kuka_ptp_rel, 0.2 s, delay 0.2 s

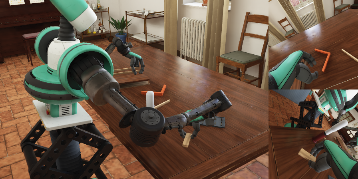R joints 29 66 -23 88 108 -101 -118, 396 -363 74, 10 15 -98, -59 81 6, 17, tips 14 30 124, 23 63 125, 6 63 125, -10 42 57, -22 41 52. L joints 25 24 0 116 31 -95 23, 516 236 145, -4 -24 -97, -100 -7 6, 23, tips 15 -28 124, 24 -66 125, 6 -66 125, -10 -40 66, -21 -39 59. Torso joints 231. Base. Camera -231 -1052 706, 44 80 -41, 86 -50 -4

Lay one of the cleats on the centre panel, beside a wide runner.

R: PTP_REL {A1 -0.01, A2 -3.56, A3 1.75, A4 1.30, A5 1.49, A6 5.49, A7 3.19}
R: GRIP(2.7)
L: PTP_REL {A1 1.50, A2 -4.48, A3 -2.03, A4 -0.51, A5 -3.47, A6 -1.20, A7 7.90}
L: GRIP(27.7)
